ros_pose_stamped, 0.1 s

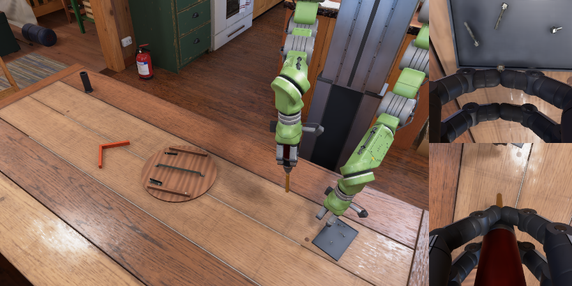R 527 -21 1046, -2 14 -99, 97 24 2, 0, tips 20 -5 145, 18 6 145, -18 8 145, -18 -11 146. L 465 139 796, -1 -11 -99, 98 -18 1, 0, tips 18 6 130, 18 -7 131, -18 -6 130, -18 6 130. Base. Camera 1187 159 1710, -61 -41 -68, -56 83 0
right_pose: {position: {x: 0.5270, y: -0.0210, z: 1.0464}, orientation: {x: -0.614, y: -0.786, z: -0.050, w: 0.050}}
right_gripper: {position: 0.0000}
right_thumb: {thumb_x: 0.0196, thumb_y: -0.0052, thumb_z: 0.1453}
right_index: {index_x: 0.0184, index_y: 0.0063, index_z: 0.1452}
right_middle: {middle_x: -0.0184, middle_y: 0.0082, middle_z: 0.1454}
right_ring: {ring_x: -0.0184, ring_y: -0.0106, ring_z: 0.1457}
left_pose: {position: {x: 0.4650, y: 0.1388, z: 0.7960}, orientation: {x: 0.768, y: 0.639, z: -0.038, w: 0.039}}
left_gripper: {position: 0.0000}
left_thumb: {thumb_x: 0.0182, thumb_y: 0.0058, thumb_z: 0.1304}
left_index: {index_x: 0.0184, index_y: -0.0071, index_z: 0.1306}
left_middle: {middle_x: -0.0184, middle_y: -0.0059, middle_z: 0.1299}
left_ring: {ring_x: -0.0184, ring_y: 0.0057, ring_z: 0.1300}
base: {forward: 0.0000, left: 0.0000, turn_left: 0.000}

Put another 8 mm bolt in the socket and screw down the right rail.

right_pose: {position: {x: 0.5270, y: -0.0211, z: 1.0472}, orientation: {x: -0.614, y: -0.786, z: -0.050, w: 0.050}}
right_thumb: {thumb_x: 0.0180, thumb_y: 0.0034, thumb_z: 0.1413}
right_index: {index_x: 0.0184, index_y: -0.0067, index_z: 0.1389}
right_middle: {middle_x: -0.0184, middle_y: -0.0051, middle_z: 0.1386}
right_ring: {ring_x: -0.0184, ring_y: 0.0035, ring_z: 0.1393}
left_pose: {position: {x: 0.4684, y: 0.1293, z: 0.8026}, orientation: {x: 0.690, y: 0.711, z: -0.104, w: 0.083}}
left_gripper: {position: 0.0005}
left_thumb: {thumb_x: 0.0182, thumb_y: 0.0010, thumb_z: 0.1275}
left_index: {index_x: 0.0184, index_y: 0.0018, index_z: 0.1246}
left_middle: {middle_x: -0.0184, middle_y: 0.0015, middle_z: 0.1253}
left_ring: {ring_x: -0.0184, ring_y: -0.0017, ring_z: 0.1255}
